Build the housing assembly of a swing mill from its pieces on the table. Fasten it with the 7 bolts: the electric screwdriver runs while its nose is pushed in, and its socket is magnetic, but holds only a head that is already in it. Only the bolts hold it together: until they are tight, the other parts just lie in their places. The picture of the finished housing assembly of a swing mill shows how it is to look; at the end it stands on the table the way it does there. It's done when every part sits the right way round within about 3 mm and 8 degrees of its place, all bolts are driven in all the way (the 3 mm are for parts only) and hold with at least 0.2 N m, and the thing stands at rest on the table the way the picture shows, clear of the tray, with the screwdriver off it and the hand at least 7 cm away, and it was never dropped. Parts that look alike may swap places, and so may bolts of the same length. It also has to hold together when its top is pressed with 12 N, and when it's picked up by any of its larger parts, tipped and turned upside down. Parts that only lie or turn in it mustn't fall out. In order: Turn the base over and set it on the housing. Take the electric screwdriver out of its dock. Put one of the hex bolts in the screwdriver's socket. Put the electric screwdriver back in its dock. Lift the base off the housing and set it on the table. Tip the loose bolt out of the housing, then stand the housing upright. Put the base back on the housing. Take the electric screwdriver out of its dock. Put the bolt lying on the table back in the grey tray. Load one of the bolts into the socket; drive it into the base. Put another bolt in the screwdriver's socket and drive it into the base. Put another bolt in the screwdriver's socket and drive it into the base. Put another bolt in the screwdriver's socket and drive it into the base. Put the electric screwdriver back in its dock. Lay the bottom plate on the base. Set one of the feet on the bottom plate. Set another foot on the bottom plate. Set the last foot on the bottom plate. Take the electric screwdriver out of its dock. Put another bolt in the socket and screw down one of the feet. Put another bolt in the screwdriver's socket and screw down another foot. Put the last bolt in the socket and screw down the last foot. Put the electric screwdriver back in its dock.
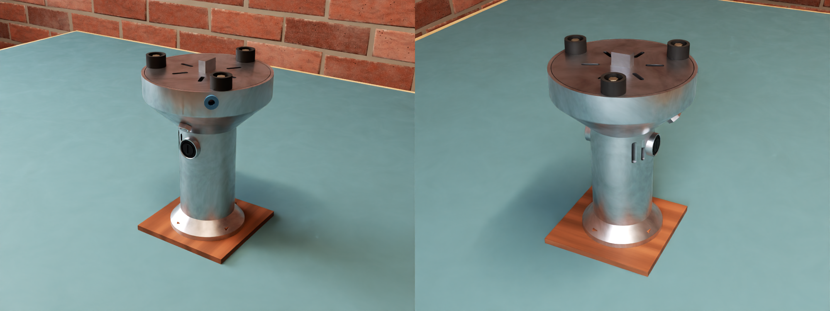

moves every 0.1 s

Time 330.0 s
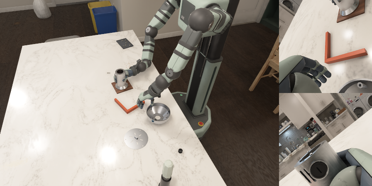C545 R468697476477500403403500523037t513515603i517565604m504562604r490564601e521663567 L509693419513599497597487478034t513484604i518438605m503437605r490437602e558581425

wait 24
Rt501529493
hold
Ri500482497
hold
hold
hold
hold
hold
hold
hold
hold
Rt501526495i500484498m500492498r500494499
Rt500519497i500488499m499494498r500495499
Rt500515499i500491500m499495499r500496499
Rt500512499i500493500m499496499r500497499
Rt500510500i500494500m500496499
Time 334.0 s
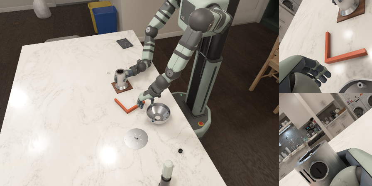C545 R468697476477500403403500523039t513513604i518567605m503562605r490565601e521663567 L509693419513599497597487478034t513484604i518438605m503437605r490437602e558581425

Rt500510500i500494500m500497499r500497500
Rt500509500i500495500r500498500
Rt500509500i500496500
Rt501509500m500498500
Rt501508500
Ri499496500r500498500
Rt500504500i500498500m500499500r500499500
Rt499500500i500499500m500500499r500499500
Rt500499500i500501500r500501500
Rm500501500
Rt500499500i500501500m500501500r500502500
Ri500502500m500502500r500502500
Rt500495500i500505500m500506500r500506500
Rt500491500i500509500m500512501r500509500
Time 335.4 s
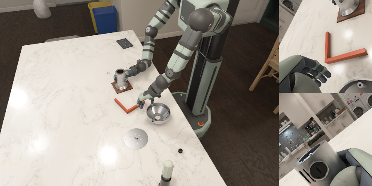C545 R468697476477500403403500523049t513507604i518571605m503565604r490569602e521663567 L509693419513599497597487478034t513484604i518438605m503437605r490437602e558581425

Rt500487499i500511500m500514500r500512500
Rt500489499i500510500m500514500r500512500
Rt500490499i499507500m500513500r500511500
Rt500491498i500510498m500512500r500509500
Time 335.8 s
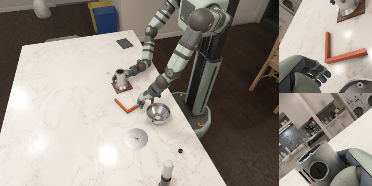C545 R468697476477500403403500523077t513494604i518584605m503582605r490583602e521663567 L508693419513599497597487478034t513484604i518438605m503437605r490437602e558581425

Rt500490497i500511496m501512498r500512498
Rt500490495i500512494m501512495r500512495
Rt500489494i500512493m500512494r500512494
Rt500488493i500512492m500511493r500512492
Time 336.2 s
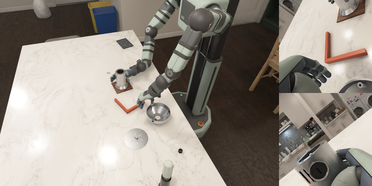C545 R468697476477500403403500523081t513482599i518597600m504597601r490597598e521663567 L508693419513599497597487478034t513484604i518438605m503437605r490437602e558581425

Rt499491494m500509494
Rt500495496r500506496
hold
Rr500501499
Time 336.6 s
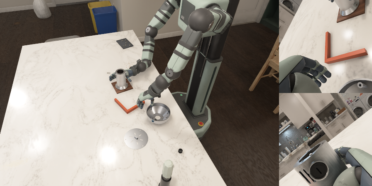C545 R468697476477500403403500523081t513473593i518605594m503606595r489606592e521663567 L508693419513599497597487478034t513484604i518438605m503437605r490437602e558581425

hold
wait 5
R501499504
R502498509
R503496515
